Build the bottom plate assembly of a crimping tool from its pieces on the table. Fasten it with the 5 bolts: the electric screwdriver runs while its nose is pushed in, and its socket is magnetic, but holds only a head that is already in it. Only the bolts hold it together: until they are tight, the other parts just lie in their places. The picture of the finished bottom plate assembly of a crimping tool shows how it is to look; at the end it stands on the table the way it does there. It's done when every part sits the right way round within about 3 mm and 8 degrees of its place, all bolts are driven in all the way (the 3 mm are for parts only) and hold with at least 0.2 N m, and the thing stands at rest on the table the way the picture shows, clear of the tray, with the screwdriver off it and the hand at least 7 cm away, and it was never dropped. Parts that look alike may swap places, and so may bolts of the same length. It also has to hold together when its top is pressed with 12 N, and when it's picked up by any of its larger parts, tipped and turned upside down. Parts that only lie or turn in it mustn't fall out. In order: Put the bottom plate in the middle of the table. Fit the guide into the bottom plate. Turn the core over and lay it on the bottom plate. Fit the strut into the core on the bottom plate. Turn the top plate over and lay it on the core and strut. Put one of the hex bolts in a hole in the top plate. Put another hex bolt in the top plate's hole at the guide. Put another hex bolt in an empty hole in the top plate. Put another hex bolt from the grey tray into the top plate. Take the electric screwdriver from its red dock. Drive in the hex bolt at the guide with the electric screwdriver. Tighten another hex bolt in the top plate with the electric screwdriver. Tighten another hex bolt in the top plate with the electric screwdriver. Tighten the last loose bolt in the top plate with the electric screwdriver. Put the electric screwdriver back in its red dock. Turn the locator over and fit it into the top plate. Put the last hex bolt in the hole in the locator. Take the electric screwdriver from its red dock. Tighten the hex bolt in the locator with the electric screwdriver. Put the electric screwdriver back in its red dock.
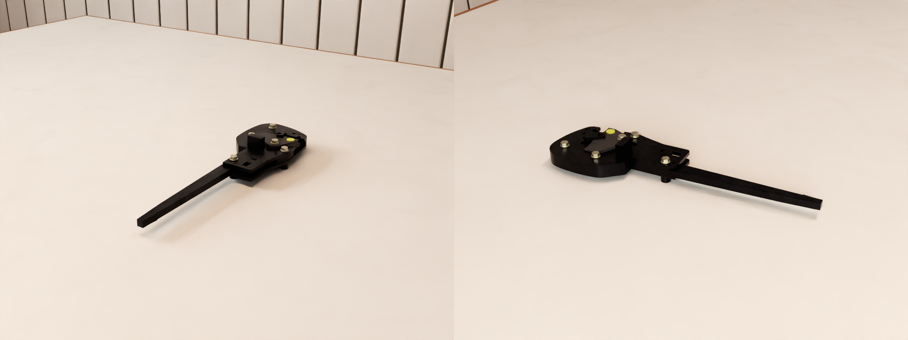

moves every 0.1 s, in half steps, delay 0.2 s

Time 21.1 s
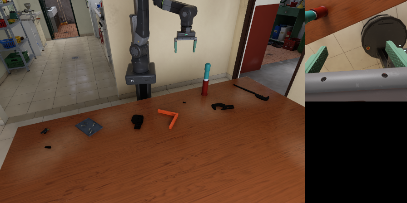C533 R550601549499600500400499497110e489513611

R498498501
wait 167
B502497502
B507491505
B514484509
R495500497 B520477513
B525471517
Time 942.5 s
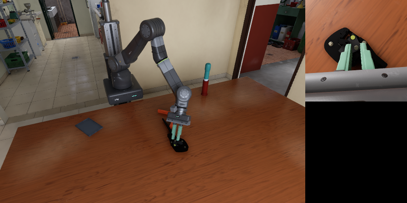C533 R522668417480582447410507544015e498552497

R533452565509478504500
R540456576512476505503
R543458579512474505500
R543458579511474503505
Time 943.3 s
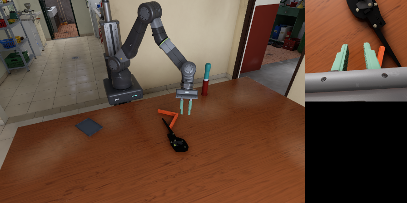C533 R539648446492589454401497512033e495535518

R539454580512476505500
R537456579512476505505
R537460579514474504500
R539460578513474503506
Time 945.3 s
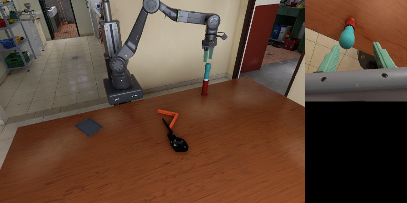C533 R586611535500600498438498421065e498528555

R502498508
hold
hold
hold
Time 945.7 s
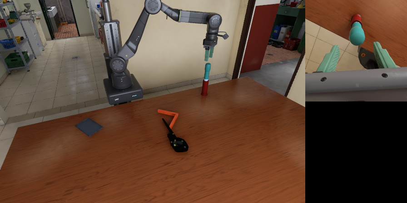C533 R588611539499600500441500419063e500529557

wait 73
R498506499
R499518496500500500503
R499536496
R499552498500500500494
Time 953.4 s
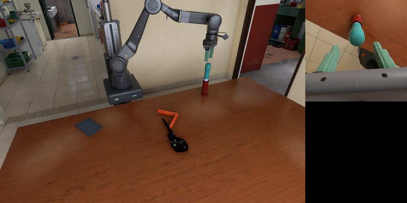C533 R588612539500600500441500419063e500530557

R498564499
R496566499499500498490
R496558499
R498546501
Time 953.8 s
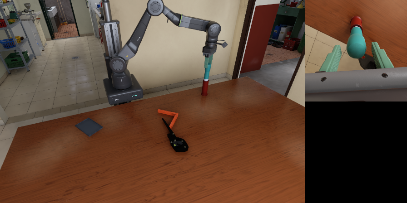C533 R588625538499600500441500419056e503532556

R498530501
R498518501
R498508501
hold
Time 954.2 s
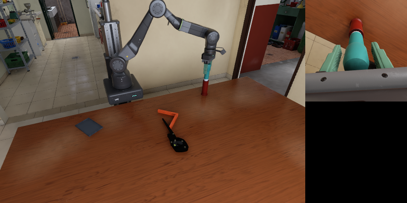C533 R588634538500600500441500419056e506534556

hold
R498498499500500500460
R498498499500500500460
R500498500500500500460
hold
R498498501500500500460
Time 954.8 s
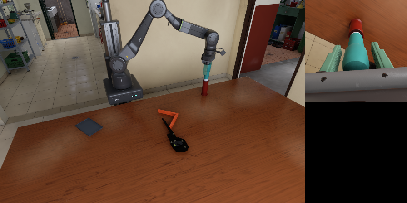C533 R588635538500600500441500419056e507535556

R498498499500500500490
R498498499500500500490
R498498501500500500490
hold
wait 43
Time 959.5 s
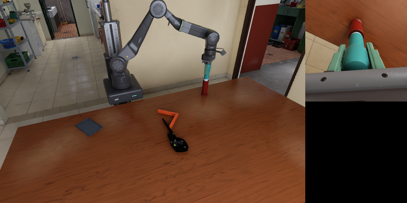C533 R588635538499600500441500419038e507535556

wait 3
R498496501
R498486501
R498472501
R498456499
R498446499
R498430501
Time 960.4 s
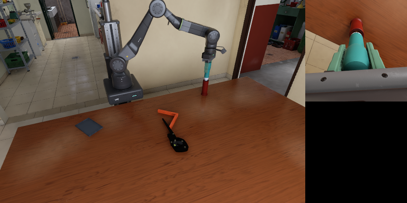C533 R588631538499600500441500419038e506534556

R501414502
R498408501
R493414491
R483434469
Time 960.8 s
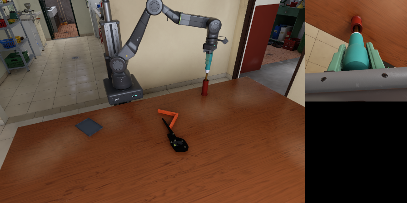C533 R589615538499600500441500419038e502531556

R472458446
R458482427
R451500414
R449508408
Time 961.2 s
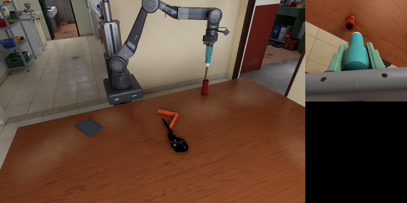C533 R584603530500600500441500419038e497527554

R451510408
R452508410
R450508410
R450508412
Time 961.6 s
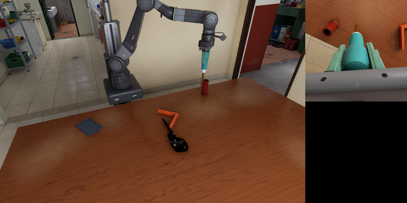C533 R574606509500600501441500419038e491525546

R452508412
R452508412
R450510412
R448510413
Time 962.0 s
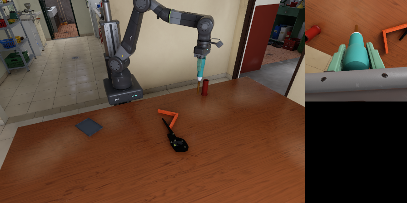C533 R563608489500600501441500419038e488524538

R449508415
R453506414
R452506412
R452506412
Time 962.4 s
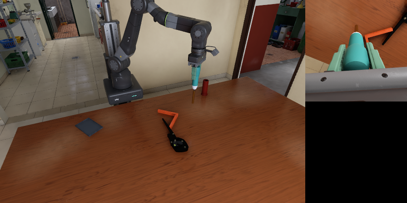C533 R553611470500600501441501419038e486525530

R450506412
R448506411
R448508411
R450506412
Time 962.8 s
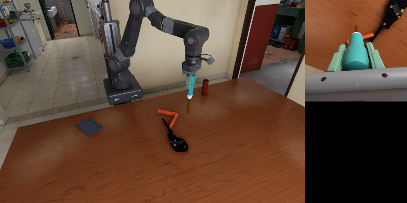C533 R542613449500600501441501419038e485529519

R452506412
R452508412
R453512416
R459520428
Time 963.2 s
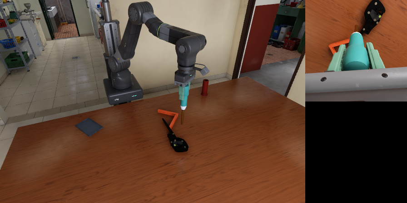C533 R532616429500600501441501419038e484534507

R469524449
R483524476
R495520495
R499508502
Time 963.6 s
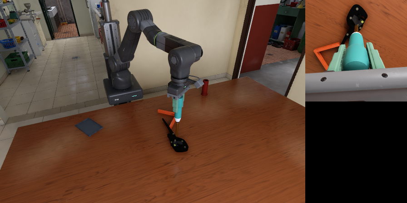C533 R524621415500600501441501419038e484541497

R499500502
hold
hold
hold
R499496502
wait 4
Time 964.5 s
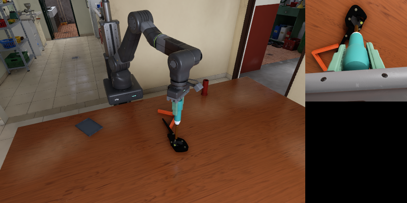C533 R524624415500600501441501419037e484542496

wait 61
R495500505
R493504510
R494504508
R497504503
R498506501
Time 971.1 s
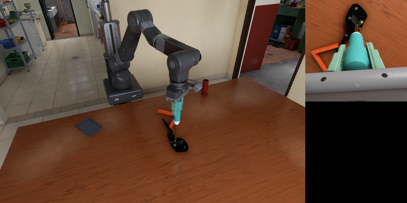C533 R523625416500600501441501419037e483542496

R499506502
R499506502
R499506502
R496506501
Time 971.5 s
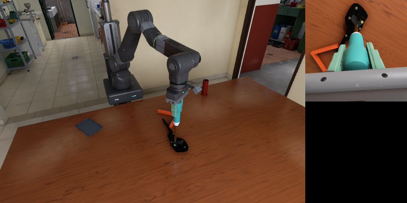C533 R523627416500600501441501419037e484542496

R496504501
R499506502
R499506502
R497506503
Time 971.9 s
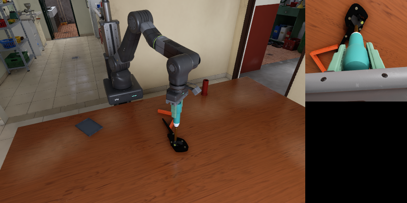C533 R523628416500600501441501419037e484542496

R493504504
R492504502
R491504498
R496504499
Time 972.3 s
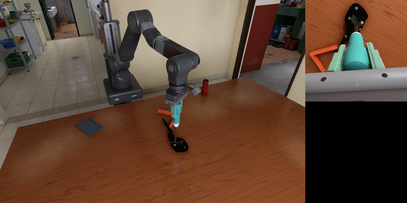C533 R523629416500600500441500419037e483542496

R498504499
R501504498
R503504497
R502506501
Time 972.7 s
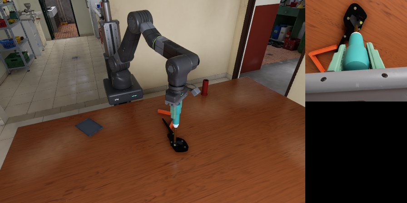C533 R522629415500600501441501419037e483542495

R504504505
R502504506
R500506506
hold
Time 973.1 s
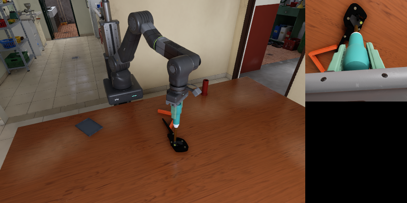C533 R523629415499600501441500419037e484543495

R497504503
hold
R499506502
hold
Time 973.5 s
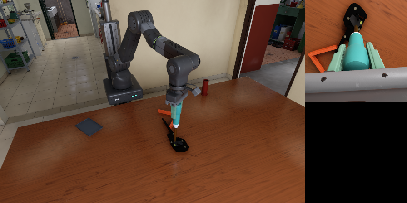C533 R523629416499600500441500419037e484543495

hold
R499504502
hold
hold
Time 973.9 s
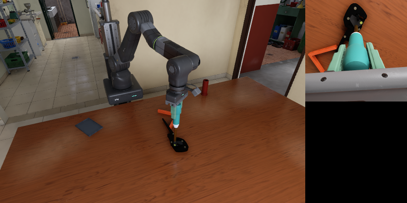C533 R523629416499600500441500419037e484543495

hold
hold
hold
R499506502
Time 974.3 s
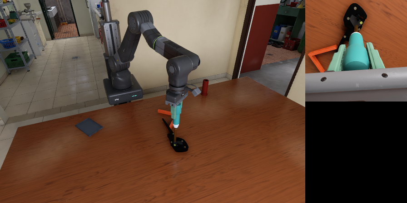C533 R523629416500600500441500419037e484543495

R499510502
R499512502
hold
R501510502
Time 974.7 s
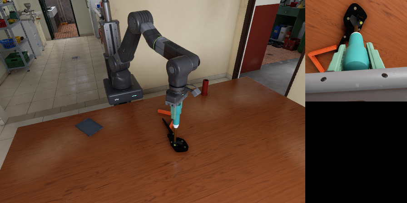C533 R523630416500600500441500419037e484543495

R501512502
R499512502
R499514502
hold
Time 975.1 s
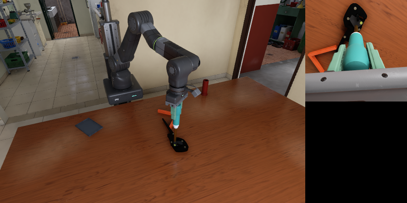C533 R523630416499600501441500419037e484543495

hold
hold
hold
R499514502
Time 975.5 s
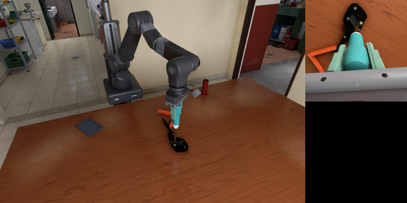C533 R523630416500600501441500419037e484543495

hold
hold
hold
R501514502
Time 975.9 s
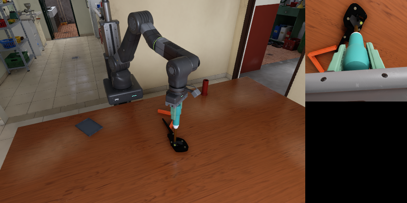C533 R523631416500600501441500419037e484543495

hold
hold
hold
R499514502
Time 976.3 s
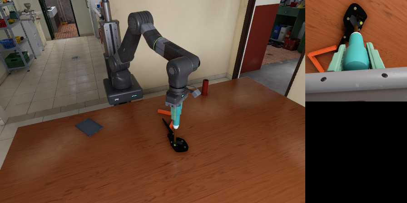C533 R523631416499600501441500419037e484543495

hold
hold
hold
hold
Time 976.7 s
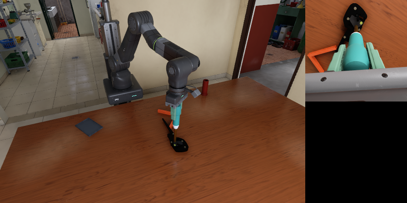C533 R523631416500600501441500419037e484543495

R499514502
hold
hold
R501514502
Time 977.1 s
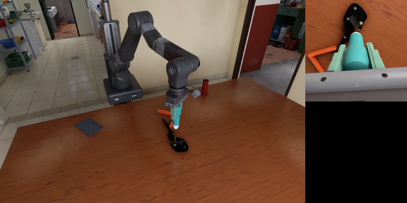C533 R523631416500600501441500419037e484543495

hold
hold
hold
R499514502
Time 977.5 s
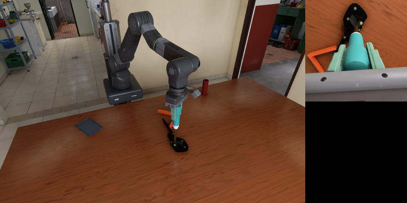C533 R523631416499600501441500419037e484544495

hold
hold
hold
hold
